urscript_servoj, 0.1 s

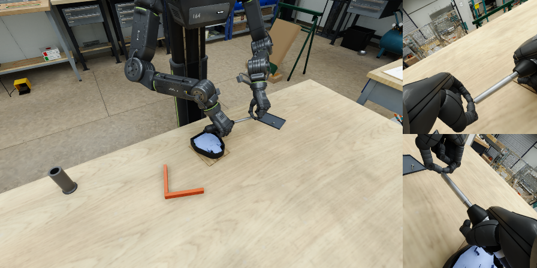R joints 15 30 -34 98 31 -61 14, 487 -143 59, -11 6 -99, 93 37 -8, 0, tips 32 55 86, 17 29 61, 5 28 61, -7 24 59, -19 27 57. L joints 22 14 -47 97 8 -67 54, 497 -10 94, -3 -27 -96, -100 2 3, 0, tips 14 -33 90, 16 -43 91, 5 -38 54, -9 -36 48, -18 -34 44. Torso joints 805. Base. Camera 947 -495 617, -63 34 -70, 49 87 -1
servoj([0.2682, 0.5190, -0.5969, 1.7082, 0.5365, -1.0656, 0.2516]) # right
rq_move(255) # right
set_thumb([0.032, 0.055, 0.086]) # right
set_index([0.017, 0.029, 0.061]) # right
set_middle([0.005, 0.028, 0.061]) # right
set_ring([-0.007, 0.024, 0.059]) # right
set_little([-0.019, 0.027, 0.057]) # right
servoj([0.3816, 0.2414, -0.8189, 1.6896, 0.1431, -1.1673, 0.9507]) # left
rq_move(255) # left
set_thumb([0.014, -0.033, 0.090]) # left
set_index([0.016, -0.043, 0.091]) # left
set_middle([0.005, -0.038, 0.054]) # left
set_ring([-0.009, -0.036, 0.048]) # left
set_little([-0.018, -0.034, 0.044]) # left
set_torso([0.805])
set_base([0.000, 0.000, 0.0000])

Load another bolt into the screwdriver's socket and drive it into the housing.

servoj([0.2614, 0.5180, -0.5978, 1.7150, 0.5133, -1.0522, 0.2573]) # right
set_thumb([0.029, 0.062, 0.081]) # right
set_index([0.018, 0.039, 0.045]) # right
set_middle([0.005, 0.036, 0.042]) # right
set_ring([-0.008, 0.035, 0.038]) # right
set_little([-0.019, 0.033, 0.037]) # right
set_thumb([0.014, -0.036, 0.090]) # left
set_index([0.017, -0.038, 0.088]) # left
set_middle([0.005, -0.037, 0.055]) # left
set_ring([-0.008, -0.035, 0.048]) # left
set_little([-0.018, -0.034, 0.045]) # left
set_base([0.000, 0.000, -0.0001])
